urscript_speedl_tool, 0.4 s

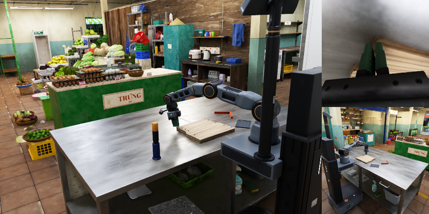R 79 608 1647, 18 98 -6, 38 -1 93, 6. Base. Camera 1415, -1 28 96, 100 4 0

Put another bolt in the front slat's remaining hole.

speedl(in_tool([0.002, -0.001, 0.008, 0.00, 0.01, 0.00]), a=5)
rq_move(255)
set_base([0.000, 0.000, 0.002])
